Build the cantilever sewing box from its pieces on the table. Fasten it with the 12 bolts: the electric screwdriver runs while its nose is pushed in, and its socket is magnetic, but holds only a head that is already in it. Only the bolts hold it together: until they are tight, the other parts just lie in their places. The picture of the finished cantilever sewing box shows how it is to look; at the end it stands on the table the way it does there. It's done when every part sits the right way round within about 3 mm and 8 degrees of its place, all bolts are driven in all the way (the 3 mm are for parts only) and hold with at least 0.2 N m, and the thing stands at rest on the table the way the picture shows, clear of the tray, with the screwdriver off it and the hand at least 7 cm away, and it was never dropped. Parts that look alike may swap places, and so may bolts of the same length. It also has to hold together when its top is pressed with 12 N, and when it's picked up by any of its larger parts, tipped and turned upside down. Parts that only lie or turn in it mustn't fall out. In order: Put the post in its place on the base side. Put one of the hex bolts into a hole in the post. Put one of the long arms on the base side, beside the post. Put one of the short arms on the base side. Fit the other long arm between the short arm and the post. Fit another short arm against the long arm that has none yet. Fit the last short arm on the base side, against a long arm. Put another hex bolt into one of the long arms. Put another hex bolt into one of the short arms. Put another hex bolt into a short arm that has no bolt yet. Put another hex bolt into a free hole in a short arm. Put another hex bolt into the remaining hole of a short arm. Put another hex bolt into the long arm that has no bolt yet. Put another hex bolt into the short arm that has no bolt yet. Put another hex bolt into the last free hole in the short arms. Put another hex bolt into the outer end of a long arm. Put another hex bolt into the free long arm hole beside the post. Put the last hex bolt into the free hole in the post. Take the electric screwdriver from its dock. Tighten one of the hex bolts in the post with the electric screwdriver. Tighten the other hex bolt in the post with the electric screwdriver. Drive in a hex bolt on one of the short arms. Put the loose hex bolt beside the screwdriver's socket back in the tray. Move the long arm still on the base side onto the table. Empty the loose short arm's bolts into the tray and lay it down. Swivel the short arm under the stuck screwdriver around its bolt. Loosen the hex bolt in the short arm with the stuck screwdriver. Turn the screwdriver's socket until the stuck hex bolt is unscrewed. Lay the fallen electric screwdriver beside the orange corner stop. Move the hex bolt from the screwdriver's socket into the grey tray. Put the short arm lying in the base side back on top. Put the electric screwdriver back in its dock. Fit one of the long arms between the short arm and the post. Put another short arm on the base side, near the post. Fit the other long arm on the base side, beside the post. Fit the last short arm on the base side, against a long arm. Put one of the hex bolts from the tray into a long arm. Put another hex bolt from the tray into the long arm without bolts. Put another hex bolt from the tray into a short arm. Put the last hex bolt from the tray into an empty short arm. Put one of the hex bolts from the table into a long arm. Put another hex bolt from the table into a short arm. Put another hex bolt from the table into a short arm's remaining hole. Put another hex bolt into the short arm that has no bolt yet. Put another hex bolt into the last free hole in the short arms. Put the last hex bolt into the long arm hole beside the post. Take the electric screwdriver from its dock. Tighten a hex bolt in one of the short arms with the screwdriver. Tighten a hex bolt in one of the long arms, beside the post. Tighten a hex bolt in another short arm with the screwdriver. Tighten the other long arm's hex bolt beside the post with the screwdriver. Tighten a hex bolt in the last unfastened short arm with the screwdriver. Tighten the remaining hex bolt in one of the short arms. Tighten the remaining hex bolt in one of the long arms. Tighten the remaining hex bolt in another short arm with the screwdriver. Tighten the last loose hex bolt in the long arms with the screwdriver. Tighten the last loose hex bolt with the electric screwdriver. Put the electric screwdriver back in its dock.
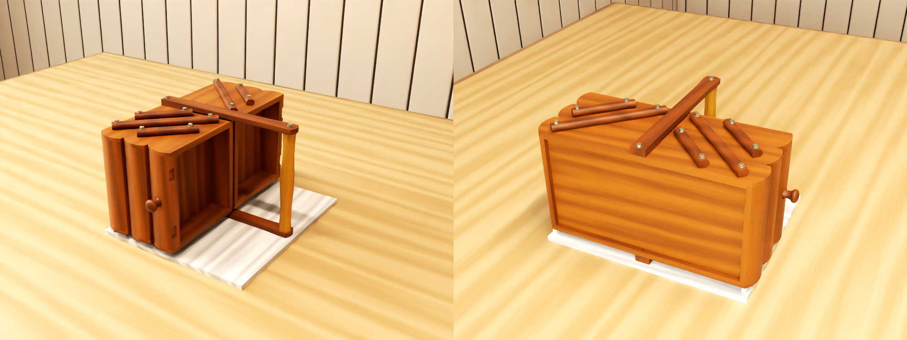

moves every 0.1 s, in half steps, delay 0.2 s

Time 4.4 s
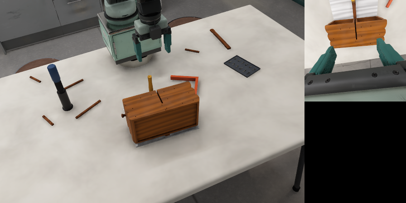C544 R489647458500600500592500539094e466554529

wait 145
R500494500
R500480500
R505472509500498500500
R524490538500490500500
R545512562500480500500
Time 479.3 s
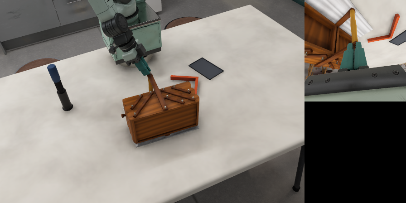C544 R480687484543590489522501598006e424564518

R500504500
R500506500
R500500500
hold
hold
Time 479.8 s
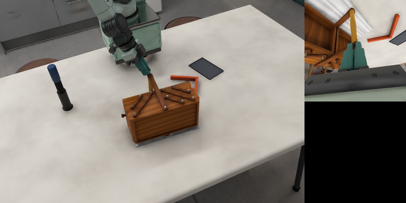C544 R480687484543590490522501598006e424564518

hold
hold
hold
hold
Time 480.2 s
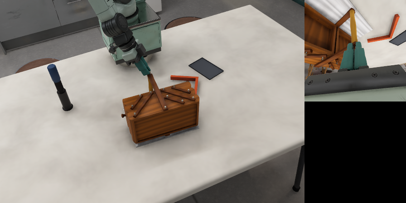C544 R480687484543590490522501598006e424564518

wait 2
R500498500
R500496500
R500492500
R500488500
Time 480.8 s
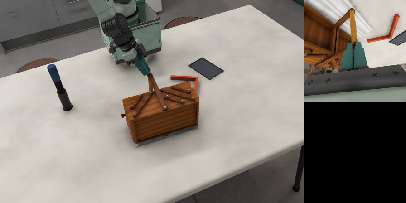C544 R480687484543590490522501598006e424564518

R500486500
R500486500
R500490500
hold
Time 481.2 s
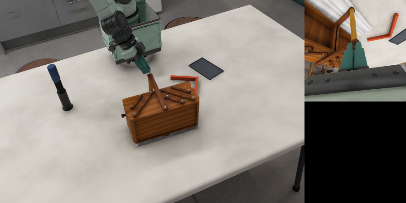C544 R480684484543590490522501598006e425562521

hold
hold
Re489504500
hold
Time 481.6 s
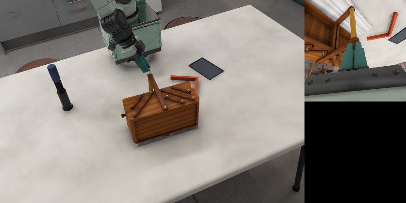C544 R480683484543590490522501598006e425561521

hold
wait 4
R500502500
R501506499
R501510499499500501500
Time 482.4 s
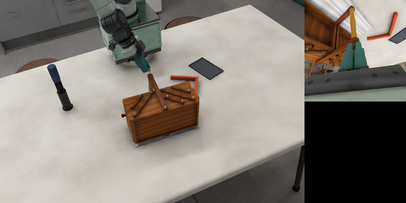C544 R480683484543590490522501598006e424562521

R500512500
R500510500
R500508500
R500506500500500503500
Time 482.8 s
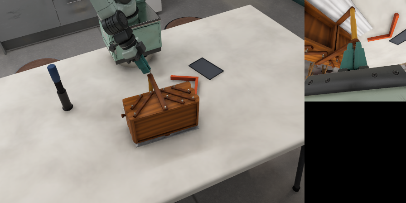C544 R480685484542590489522501598006e424563519

R500506500
R499504499500500500500
R500504500
R500504500
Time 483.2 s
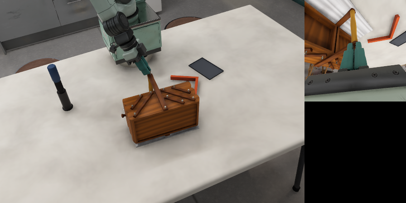C544 R480687484541590489522502598006e425564518

R500500500
hold
hold
hold
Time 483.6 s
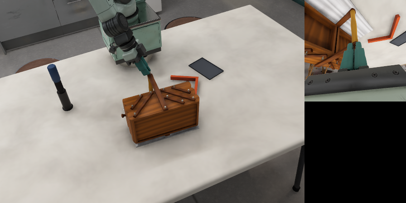C544 R480687483542590489522502598006e424564518

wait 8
R501502501
hold
hold
hold
R501504501
R501506501
R500500500
hold
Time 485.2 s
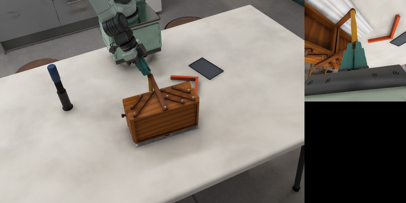C544 R480687483542590489522502598006e424564518

hold
hold
hold
hold
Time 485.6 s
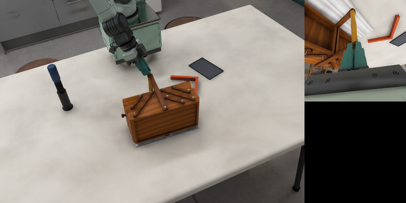C544 R480687484542590489522502598006e424564518

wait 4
R500498500
R500500500
R500502500
R501504501
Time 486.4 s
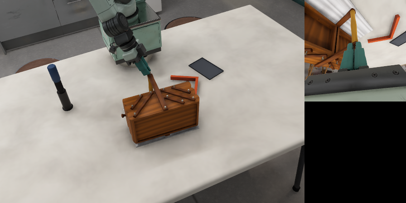C544 R480687484542590489522502598006e424564518

R501504501
R500500500
hold
hold
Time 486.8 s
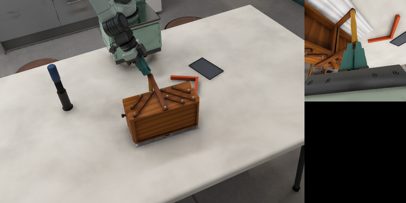C544 R480687484542590489522502598006e424564518

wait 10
R501502501
hold
hold
R499504501
hold
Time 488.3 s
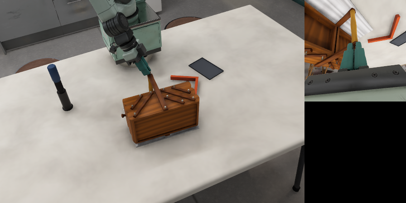C544 R480687484542590489522502598006e424564518

R500500500500500500500
hold
hold
hold
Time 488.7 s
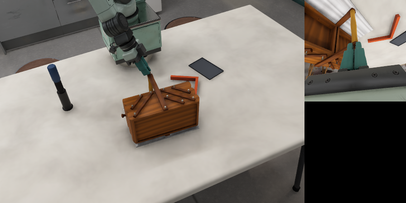C544 R480687484542590489522502598006e424564518

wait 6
R500498500
R500494500
R500488500
R500486500
R500486500
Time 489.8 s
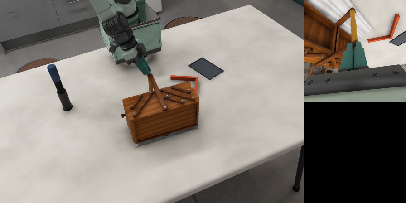C544 R480686484542590489522502598006e424563519

R500488500
R500492500
hold
hold
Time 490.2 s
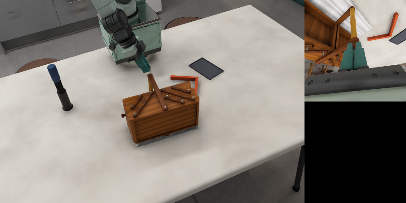C544 R480683484542590489522502598006e425561521

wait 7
R500504500
R500510500
R500512500
R499510501
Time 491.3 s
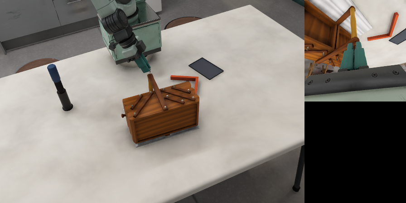C544 R480684484542590489522502598006e425562520

R500510500
R500508500
R500506500
R500504500
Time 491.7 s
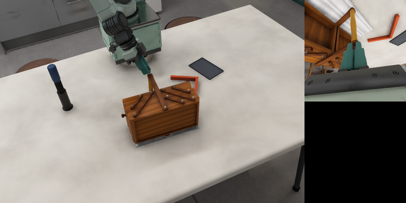C544 R480686484542590489522502598006e424564518

R500504500
R500504500
R500506500
hold
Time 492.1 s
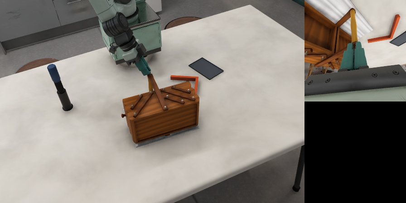C544 R480687484542590489522502598006e424564518

R500500500
hold
hold
hold
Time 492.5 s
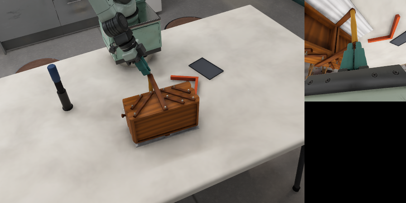C544 R480687484542590489522502598006e424564518

hold
hold
hold
hold
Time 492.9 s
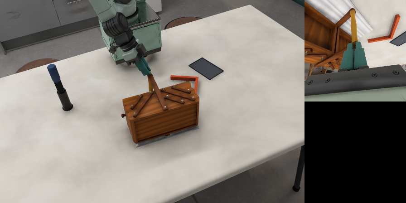C544 R480687484542590489522502598006e424564518

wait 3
R499502501
hold
hold
R501502501
hold
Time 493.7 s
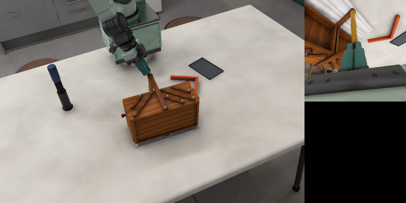C544 R480687484542590489522502598006e424564518

R500502500
R501504499
R501504499
R499504499
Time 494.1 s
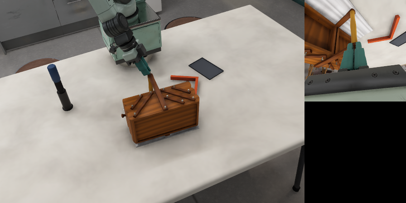C544 R480688484542590489522502598006e424565517

hold
R497502497
R499502499
R499504499
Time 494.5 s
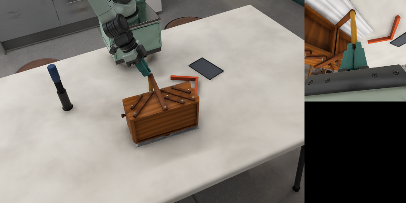C544 R480688484542590489522502598006e423565516

R499504499
R500504500
R500506500
hold
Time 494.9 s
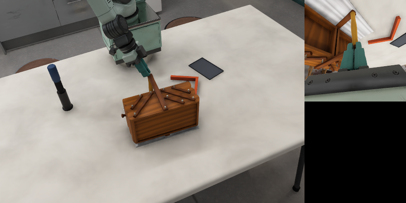C544 R480689484542590489522502598006e423566516

R500500500
hold
hold
hold
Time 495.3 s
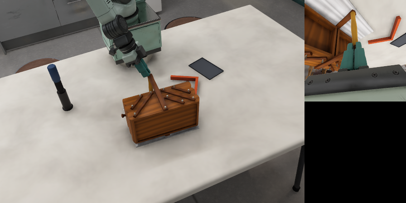C544 R480689484542590489522502598006e423566516

hold
hold
hold
hold
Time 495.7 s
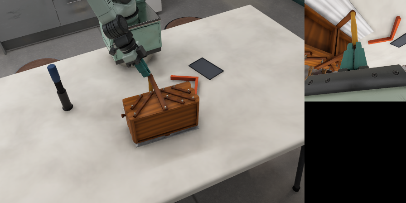C544 R480689484542590489522502598006e423566516

hold
R500500500497500503500
R500500500496500504500
hold
hold
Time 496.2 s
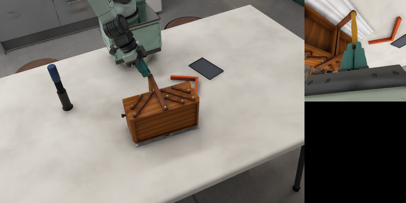C544 R480689484541591487522504598006e425565516

hold
hold
hold
hold
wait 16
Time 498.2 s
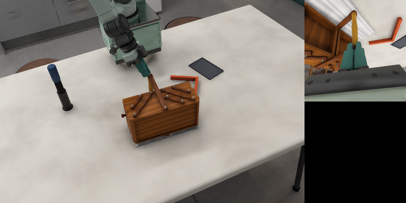C544 R480689484540591487522504597006e425565516

hold
hold
hold
hold
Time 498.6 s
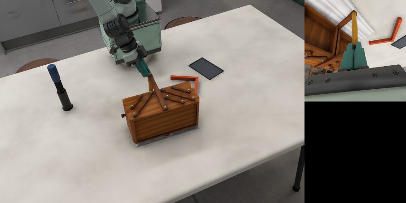C544 R480689484540591487522504597006e425565516

hold
hold
hold
hold
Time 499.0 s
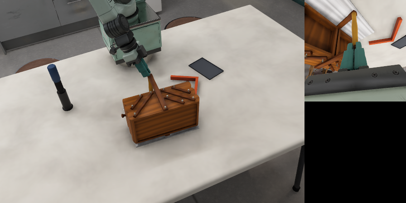C544 R480689484540591487522504597006e425565516

hold
hold
hold
hold
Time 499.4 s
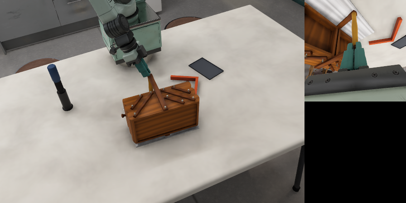C544 R480689484540591487522504597006e425565516

hold
hold
hold
hold
hold
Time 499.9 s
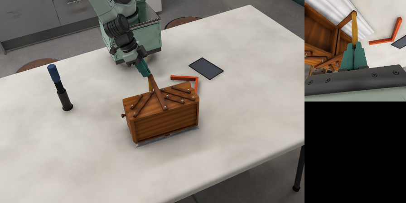C544 R480689484540591487522504597006e425565516

hold
hold
hold
hold
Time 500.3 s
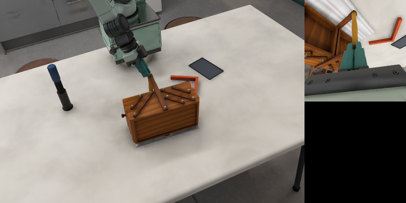C544 R480689484540591487522504597006e425565516

hold
hold
hold
hold
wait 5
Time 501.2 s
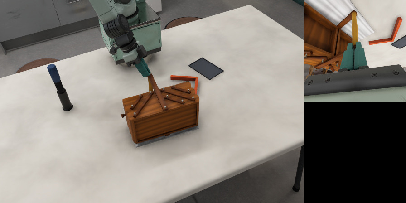C544 R480689484540591487522504597006e425565516

hold
hold
hold
hold
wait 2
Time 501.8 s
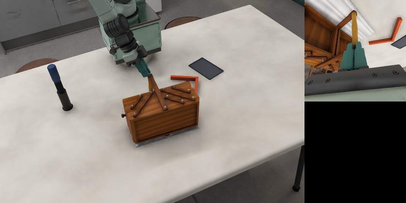C544 R480689484540591487522504597006e425565516

hold
hold
hold
hold
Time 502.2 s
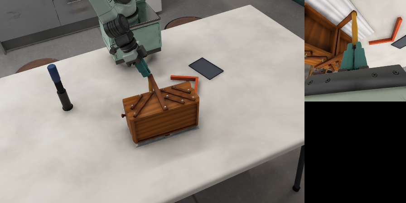C544 R480689484540591487522504597006e425565516

hold
R500500500500500500514
R500500500500500500507
hold
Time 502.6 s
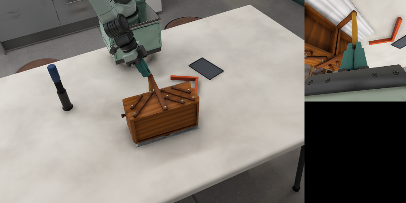C544 R480689484540591487522504597006e425565516

hold
R500492500
R499476501
R482466492501506501500
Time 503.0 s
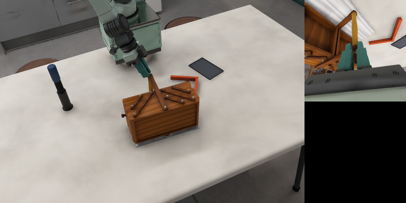C544 R480689484540591487522504598013e425564517

R451466477503516506500
R423470468504524510540
R406472464505530511540
R402474471505530511540
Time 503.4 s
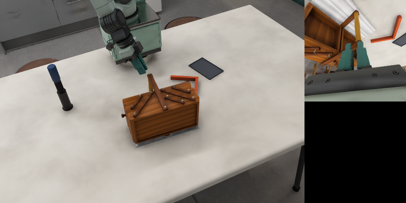C544 R472682480536592485530504595013e426558526

R396476477507530510540
R396476482507530510500
R397476487508530512500
R397476492508530512500
